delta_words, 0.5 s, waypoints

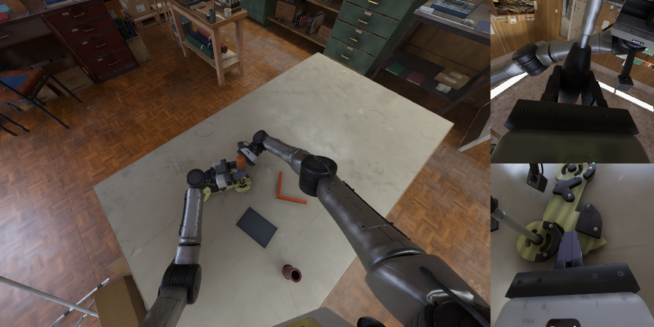R -37 707 358, -69 47 -56, -64 -1 77, 0. L -15 586 289, 96 -3 27, -27 1 96, 35. Base. Head -16 62. Camera 738, 0 88 47, 100 0 0

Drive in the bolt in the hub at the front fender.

R right 2 down 10 near 5 tipright 1 open 1 L down 3 near 2 tipaway 0 close 35 B500500500
